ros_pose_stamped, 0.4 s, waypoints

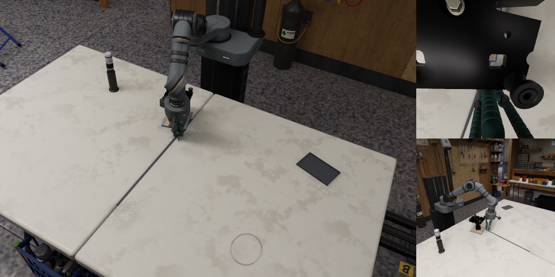R 587 83 16, -14 -7 -99, -86 51 8, 15. Base. Camera 1547 648 1098, -65 -29 -71, -44 90 4
pose: {position: {x: 0.5872, y: 0.0833, z: 0.0160}, orientation: {x: 0.495, y: -0.866, z: -0.002, w: 0.077}}
gripper: {position: 0.0154}
base: {forward: 0.0000, left: 0.0000, turn_left: 0.000}

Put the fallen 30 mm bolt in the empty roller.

pose: {position: {x: 0.5869, y: 0.0832, z: 0.0164}, orientation: {x: 0.498, y: -0.864, z: -0.002, w: 0.078}}
gripper: {position: 0.0000}
base: {forward: 0.0000, left: 0.0002, turn_left: 0.000}
